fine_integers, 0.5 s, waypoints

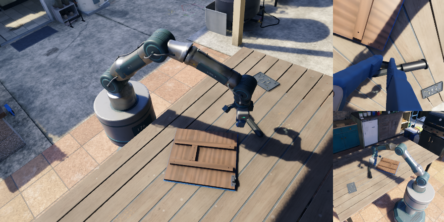R 651 243 860, -11 13 -99, -63 76 17, 16. Base. Camera 1044 -436 1770, -57 40 -72, 69 71 -15
65089,24258,86032,10373,-28937,-2492,1592,0,0,0

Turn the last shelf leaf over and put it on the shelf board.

67634,21354,80957,8809,-29576,-2627,0,-1,-22,0
